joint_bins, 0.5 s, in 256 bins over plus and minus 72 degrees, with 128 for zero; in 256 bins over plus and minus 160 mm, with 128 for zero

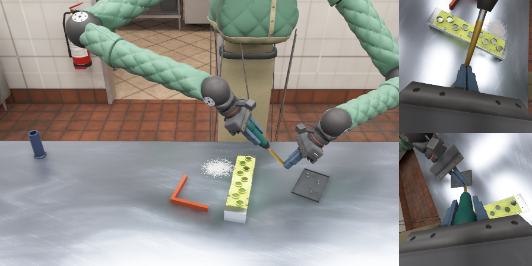R joints 69 48 -91 112 -87 43 -11, 680 -53 231, 1 66 -75, 90 -33 -28, 34. L joints 32 37 -52 105 72 -67 136, 680 57 117, 0 -60 -80, -100 0 0, 2. Torso joints 846. Base. Camera 1618 -223 877, -83 -1 -56, -1 100 0

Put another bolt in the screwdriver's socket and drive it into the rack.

126 129 131 128 128 129 73 0 128 128 128 128 128 128 128 0 128 128 128 128
